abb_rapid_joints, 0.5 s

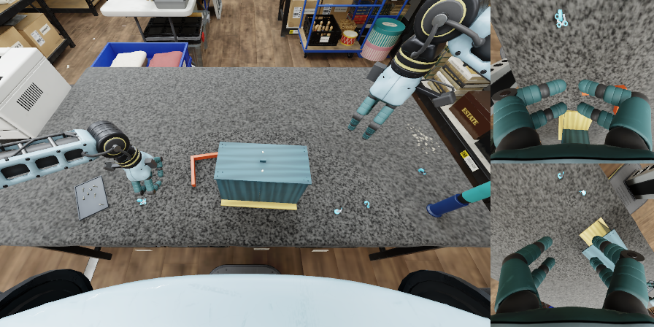R joints 89 64 -76 107 -86 103 87, 452 -290 1099, 0 1 -100, -71 70 0, 56, tips 18 -36 131, 19 36 131, -19 36 131, -19 -36 131. L joints 78 71 -104 111 -99 63 44, 406 287 872, 1 -12 -99, 100 4 0, 14, tips 19 15 109, 19 -15 109, -19 -15 110, -19 15 109. Torso joints 757. Base. Head 0 58. Camera 122 0 1442, 53 0 -85, 0 -100 0
T_ROB_R: MoveAbsJ [89.2,64.3,-75.6,106.7,-86.1,102.9,87.4], vmax, fine, tool0;
T_ROB_R: g_MoveTo 55.9;
T_ROB_R: Set_thumb [18.3,-36.0,131.3];
T_ROB_R: Set_index [18.6,36.1,131.2];
T_ROB_R: Set_middle [-18.6,36.1,131.1];
T_ROB_R: Set_ring [-18.6,-36.1,131.3];
T_ROB_L: MoveAbsJ [77.5,70.9,-103.9,111.5,-99.1,62.9,44.3], vmax, fine, tool0;
T_ROB_L: g_MoveTo 13.7;
T_ROB_L: Set_thumb [18.5,15.0,109.1];
T_ROB_L: Set_index [18.6,-14.9,109.2];
T_ROB_L: Set_middle [-18.6,-14.8,109.5];
T_ROB_L: Set_ring [-18.6,14.7,109.5];
Set_torso [756.7];
Set_base [0.0,0.0,0.0];
Set_head [0.1,58.1];

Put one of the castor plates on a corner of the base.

T_ROB_R: MoveAbsJ [89.2,64.2,-75.6,106.6,-86.2,103.0,87.4], vmax, fine, tool0;
T_ROB_R: g_MoveTo 56.4;
T_ROB_R: Set_thumb [18.2,-36.3,131.2];
T_ROB_R: Set_index [18.6,36.4,131.2];
T_ROB_R: Set_middle [-18.6,36.6,131.3];
T_ROB_R: Set_ring [-18.6,-36.4,131.3];
T_ROB_L: MoveAbsJ [73.0,76.9,-106.2,110.6,-104.0,58.2,47.1], vmax, fine, tool0;
T_ROB_L: g_MoveTo 17.6;
T_ROB_L: Set_thumb [18.5,16.1,109.0];
T_ROB_L: Set_index [18.6,-16.2,109.2];
T_ROB_L: Set_middle [-18.6,-16.5,109.5];
T_ROB_L: Set_ring [-18.6,16.0,109.4];
Set_base [0.0,-0.1,0.0];
